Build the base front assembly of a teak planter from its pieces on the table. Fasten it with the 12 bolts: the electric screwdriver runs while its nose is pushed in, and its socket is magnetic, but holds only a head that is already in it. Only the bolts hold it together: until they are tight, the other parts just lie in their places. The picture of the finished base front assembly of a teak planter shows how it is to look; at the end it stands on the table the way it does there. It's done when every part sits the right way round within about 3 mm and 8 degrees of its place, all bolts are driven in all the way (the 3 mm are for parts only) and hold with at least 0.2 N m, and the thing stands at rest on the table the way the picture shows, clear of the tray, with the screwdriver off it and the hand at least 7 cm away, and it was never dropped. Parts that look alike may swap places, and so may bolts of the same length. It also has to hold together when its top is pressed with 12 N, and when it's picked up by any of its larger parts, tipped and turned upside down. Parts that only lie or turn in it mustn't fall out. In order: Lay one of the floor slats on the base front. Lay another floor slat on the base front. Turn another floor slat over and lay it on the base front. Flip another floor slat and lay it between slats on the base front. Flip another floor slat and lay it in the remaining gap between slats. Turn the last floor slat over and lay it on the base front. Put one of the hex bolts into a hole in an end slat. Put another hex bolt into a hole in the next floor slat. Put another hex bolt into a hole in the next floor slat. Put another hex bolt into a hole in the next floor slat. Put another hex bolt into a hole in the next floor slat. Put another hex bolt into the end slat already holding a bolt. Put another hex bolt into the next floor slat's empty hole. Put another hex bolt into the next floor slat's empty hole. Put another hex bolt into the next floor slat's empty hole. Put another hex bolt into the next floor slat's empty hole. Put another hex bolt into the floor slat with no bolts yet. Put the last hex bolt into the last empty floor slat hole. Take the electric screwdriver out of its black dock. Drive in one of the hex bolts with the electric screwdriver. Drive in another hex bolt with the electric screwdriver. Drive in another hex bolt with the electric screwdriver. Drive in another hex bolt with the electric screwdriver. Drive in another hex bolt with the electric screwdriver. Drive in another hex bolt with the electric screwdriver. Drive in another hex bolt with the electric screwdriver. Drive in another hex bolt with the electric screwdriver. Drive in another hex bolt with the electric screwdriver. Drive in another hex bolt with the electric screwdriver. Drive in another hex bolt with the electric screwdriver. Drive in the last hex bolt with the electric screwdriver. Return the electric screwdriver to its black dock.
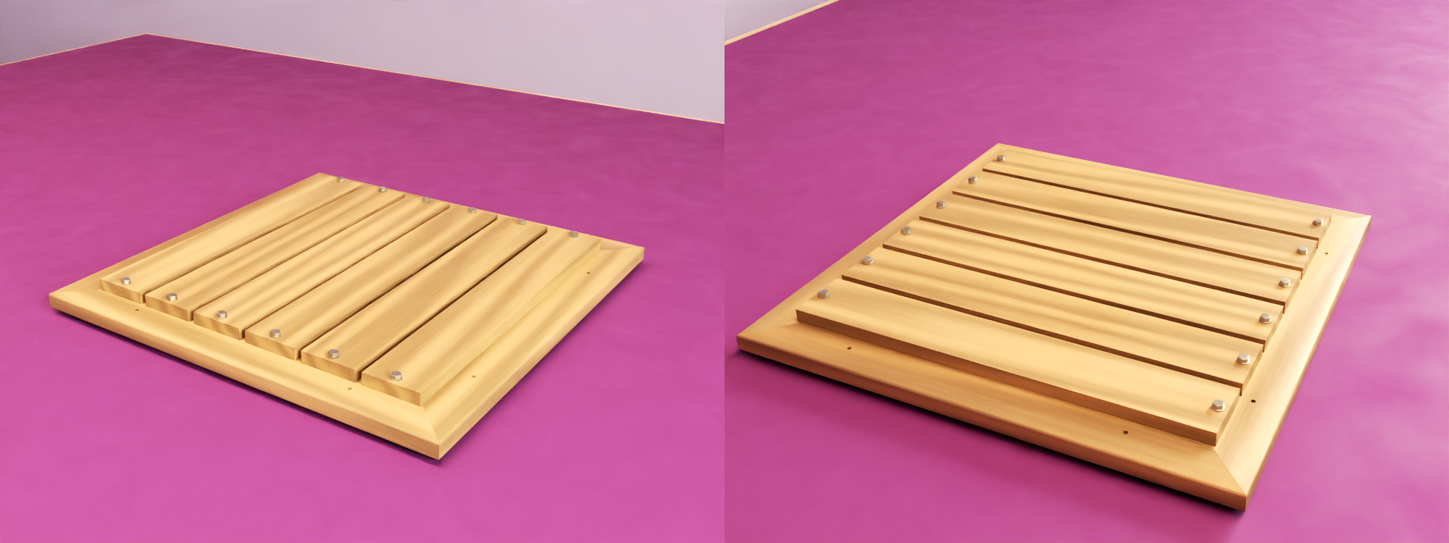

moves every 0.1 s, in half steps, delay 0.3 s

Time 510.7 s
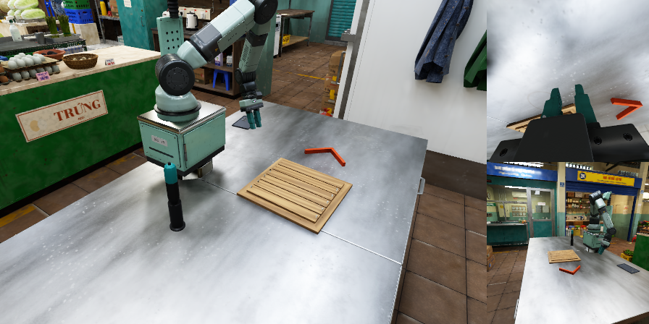C531 R518639554525592471578499562024e513515531

R481506597479482481500
R479508595482482480500e447564585
R480510594483482478500
R480516594483482478500
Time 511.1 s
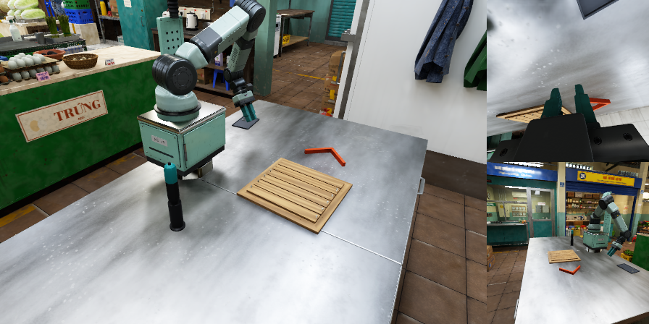C531 R514639574542582460570499572024e505525553

R482520595483482478500
R483520593485482477500
R484520584486482478500
R486522571489484480500
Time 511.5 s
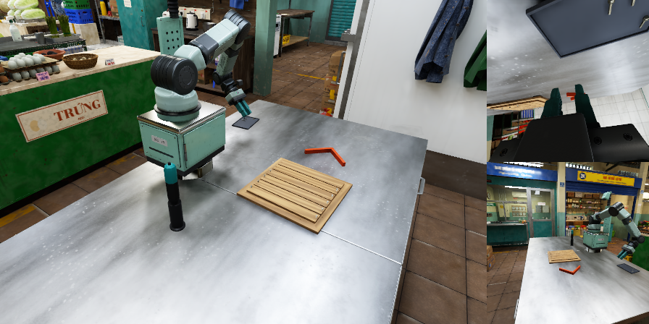C531 R509641595559568457559500580024e491540571

R490524552493486483500
R496524527495490489500e475554511
R501522508497494493500
R503514502
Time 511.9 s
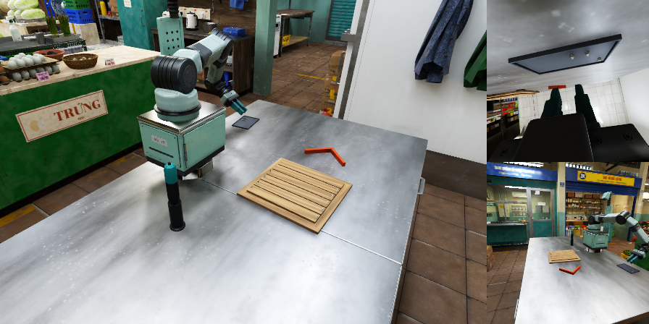C531 R506645612572554458550501587024e475558582

hold
hold
hold
hold
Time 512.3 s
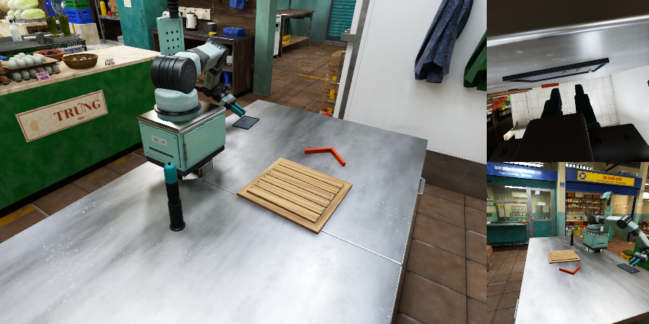C531 R505650617579547460545500589024e471566584

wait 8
R500502500500500500488
R501510498
R502520497500502500500
R502524497
R501522498
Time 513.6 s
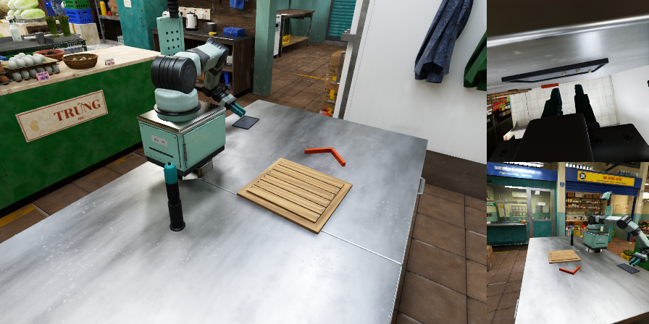C531 R505651617579547460545500589016e471566584

R500518500502500501500e508520496
R500514500
R503508500
hold
